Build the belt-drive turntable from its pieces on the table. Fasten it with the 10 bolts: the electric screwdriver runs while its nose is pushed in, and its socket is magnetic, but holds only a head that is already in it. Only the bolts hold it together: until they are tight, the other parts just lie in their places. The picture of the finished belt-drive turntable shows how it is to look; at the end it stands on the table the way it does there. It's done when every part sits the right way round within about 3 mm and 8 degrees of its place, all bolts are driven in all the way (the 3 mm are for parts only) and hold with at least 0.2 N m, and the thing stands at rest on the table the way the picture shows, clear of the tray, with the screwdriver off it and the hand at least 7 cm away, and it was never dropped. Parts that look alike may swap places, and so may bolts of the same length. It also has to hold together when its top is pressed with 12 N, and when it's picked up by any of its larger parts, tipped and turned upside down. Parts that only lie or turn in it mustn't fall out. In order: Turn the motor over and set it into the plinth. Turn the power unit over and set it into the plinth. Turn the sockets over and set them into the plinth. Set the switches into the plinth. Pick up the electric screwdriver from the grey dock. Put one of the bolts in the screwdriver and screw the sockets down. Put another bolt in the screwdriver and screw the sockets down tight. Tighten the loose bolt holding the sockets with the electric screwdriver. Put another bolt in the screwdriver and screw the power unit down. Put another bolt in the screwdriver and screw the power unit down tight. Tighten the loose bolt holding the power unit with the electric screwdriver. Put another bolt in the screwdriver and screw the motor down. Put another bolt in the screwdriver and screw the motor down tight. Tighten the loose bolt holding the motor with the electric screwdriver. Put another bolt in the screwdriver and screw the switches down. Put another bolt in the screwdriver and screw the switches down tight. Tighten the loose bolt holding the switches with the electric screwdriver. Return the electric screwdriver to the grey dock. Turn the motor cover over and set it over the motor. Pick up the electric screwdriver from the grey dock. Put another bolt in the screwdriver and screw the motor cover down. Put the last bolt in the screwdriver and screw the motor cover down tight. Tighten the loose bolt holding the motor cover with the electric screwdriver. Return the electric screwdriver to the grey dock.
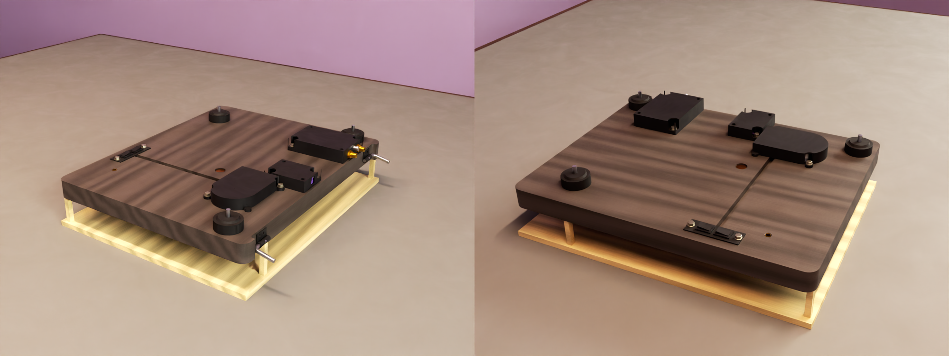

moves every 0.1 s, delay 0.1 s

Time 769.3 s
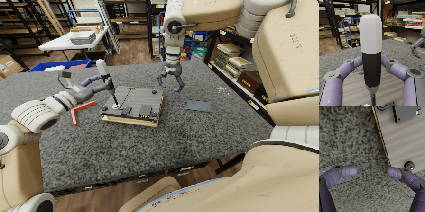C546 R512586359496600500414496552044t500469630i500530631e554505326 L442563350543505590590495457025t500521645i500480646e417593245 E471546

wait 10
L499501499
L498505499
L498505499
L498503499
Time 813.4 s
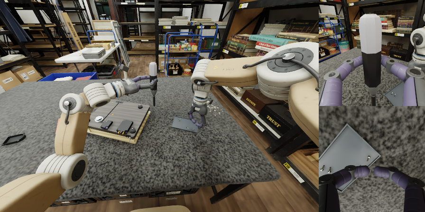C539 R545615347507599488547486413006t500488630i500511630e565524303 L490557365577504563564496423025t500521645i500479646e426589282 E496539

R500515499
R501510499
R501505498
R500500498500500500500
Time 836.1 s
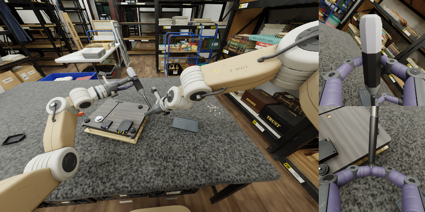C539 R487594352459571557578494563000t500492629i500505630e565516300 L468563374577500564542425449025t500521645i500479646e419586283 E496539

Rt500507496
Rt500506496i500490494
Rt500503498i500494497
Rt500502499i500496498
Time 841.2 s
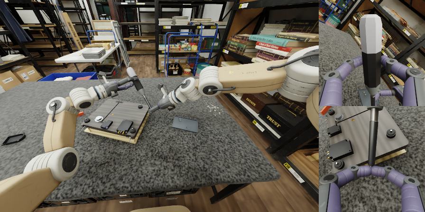C539 R486593353434568530558521579000t500493630i500505631e579525302 L468563374577500564542425449025t500521645i500479646e419586283 E496539

R500498499497495504500
R500499499497495504500
R501499499497495504500
R501499499496495504500
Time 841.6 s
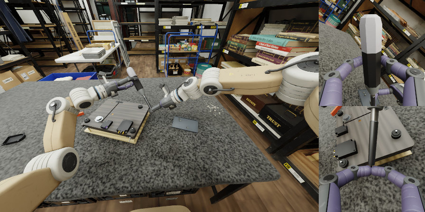C539 R486593352428566523551527582000t500492630i500505631e580528303 L468563374577500564542425449025t500521645i500479646e419586283 E496539

R501498499496495504500
R500499499497495504500
R500499499497495504500
R500499499497495504500
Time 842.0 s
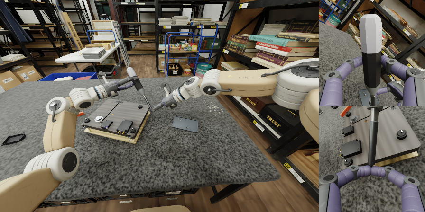C539 R486592352423562513542535584000t500492630i500505631e580531303 L468563374577500564542425449025t500521645i500479646e419586283 E496539

R501499499497495505500
R501499499497495504500
R501499499496495504500
R500498498496495504500i500494496
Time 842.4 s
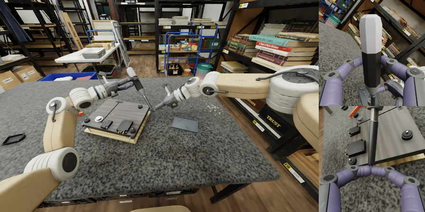C539 R486592352418557504533542585000t500492630i500505631e579535304 L468563374577500564542425449025t500521645i500479646e419586283 E496539

R500499498497496504500t500504497i500493496
R500499499497496504500t500505497i500492495
R500499499497495504500
R501499499497495504500t500504498i500494497
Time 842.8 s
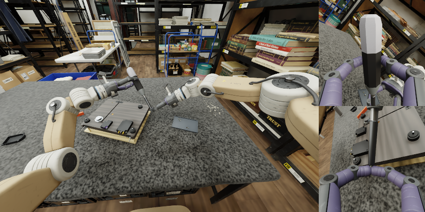C539 R486592352415552495524548584000t500492630i500505631e577539305 L468563374577500564542425449025t500521645i500479646e419586283 E496539

R501499499497496503500t500503498i500495497
R500498498498497503500
hold
hold
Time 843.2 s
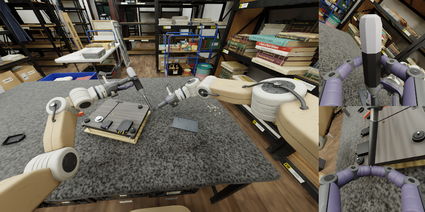C539 R486592352413548488518552584000t500492630i500505631e574543305 L468563374577500564542425449025t500521645i500479646e419586283 E496539

hold
hold
R501499498
hold
hold
hold
hold
R500498498
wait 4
R501499498
R502500497
Ri500496497
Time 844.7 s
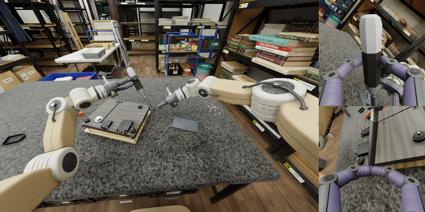C539 R486592352413548488517552584000t500492630i500505631e574543306 L468563374577500564542425449025t500521645i500479646e419586283 E496539

R502501496
R503502496t500502498
R503503495
R502503494
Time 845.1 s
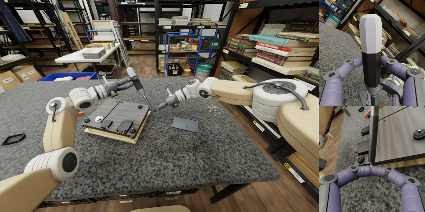C539 R487593351413548488517552584000t500493629i500504630e575544305 L468563374577500564542425449025t500521645i500479646e419586283 E496539

R502503493t500502499
R502502495
R501501496
hold
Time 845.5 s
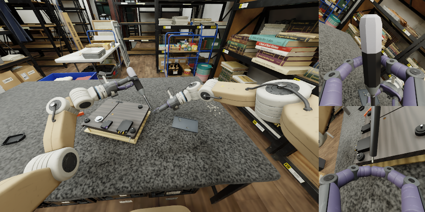C539 R487595349413548488517552584000t500493629i500504630e577544305 L468563374577500564542425449025t500521645i500479646e419586283 E496539

hold
hold
hold
hold
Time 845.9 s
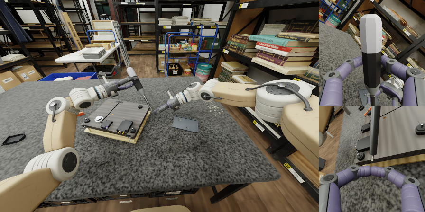C539 R487595349413548488517552584000t500493629i500504630e577544305 L468563374577500564542425449025t500521645i500479646e419586283 E496539

hold
hold
hold
hold
hold
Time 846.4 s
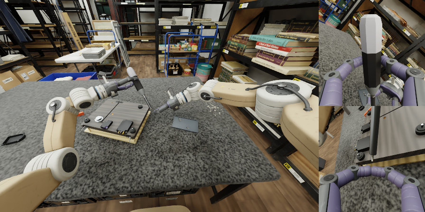C539 R487595349413548488517552584000t500493629i500504630e577544305 L468563374577500564542425449025t500521645i500479646e419586283 E496539

hold
hold
hold
hold
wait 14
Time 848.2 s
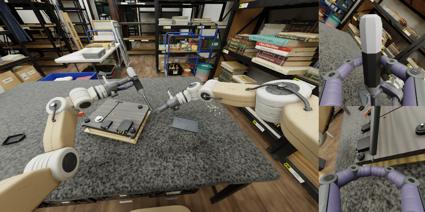C539 R487595349413548488517552584000t500493629i500504630e577544305 L468563374577500564542425449025t500521645i500479646e419586283 E496539

hold
hold
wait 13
R502497499 L499497499
R508494500t500499500i500500499 L494497501502498502500
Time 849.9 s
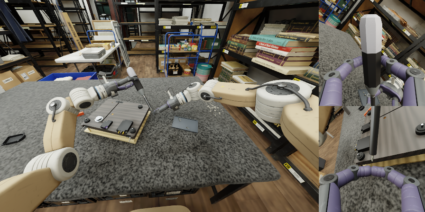C539 R487595349413548488517552584000t500493629i500504630e577544305 L468563374577500564542425449025t500521645i500479646e419586283 E496539

R515491501500500499500t500497500i500504500 L488497504505496505500
R522489502500500498500t500496501i500507501 L481496507508493509500
R528490502500502495500i500506501 L474494510510490511500
R532499499500505487500 L468494513512489513500
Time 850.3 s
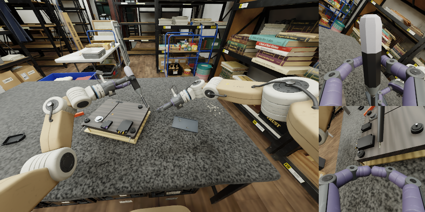C539 R494592350414549489518552584001t500490630i500507630e581541304 L463563377573501568551432447025t500521645i500479646e417586283 E496539

R535509496500508479500 L466494514512488515500
R537514495499510474500 L464494515512487516500
R537517495499511473500 L465494514512487516500
R536518496498510472500 L466494514510488517500
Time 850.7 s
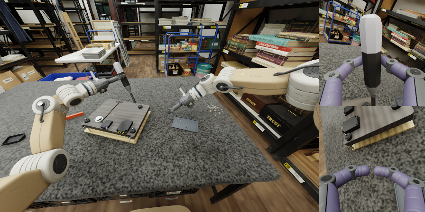C539 R507596350426567496537546581005t500489630i500511631e587528301 L449562384561503579570453447025t500521645i500479646e411586282 E496539

R537518496497510472500 L465494514509487517500
R536518497496511472500 L465495515509487517500
R535519497495511472500e466497505 L470497513508489516500
R532519497495510474500 L481503508505493510500
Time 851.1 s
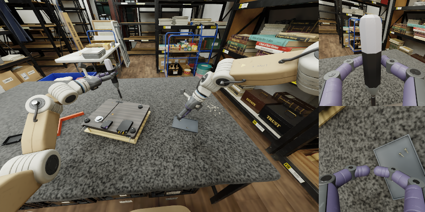C539 R526607349463593502568526569005t500489630i500511631e581519300 L431561393542503591590485459025t500521645i500480646e406585281 E496539

R526521496495508478500 L491509503503496505500
R515520497497505487500e477516507 L498509499
R506518497499502495500 L501506498
R502514497 L502501498
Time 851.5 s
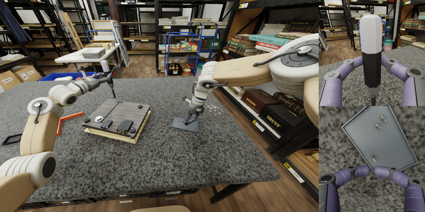C539 R538615348491600498580509559005t500489630i500511631e570521302 L425564396536502593593496465025t500521645i500480646e405586280 E496539

R500509498
hold
hold
hold
